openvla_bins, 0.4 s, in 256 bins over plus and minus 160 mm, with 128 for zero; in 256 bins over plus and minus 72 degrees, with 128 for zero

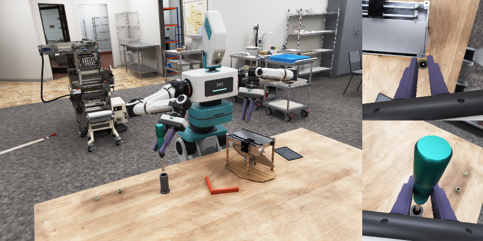R -99 128 1248, -44 83 -35, -79 -17 59, 30. L 351 -9 1534, -19 98 5, -77 -18 61, 19. Base. Camera 768, -5 -94 -34

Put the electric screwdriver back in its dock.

130 165 140 128 128 128 0 120 142 120 128 128 128 0 128 128 128
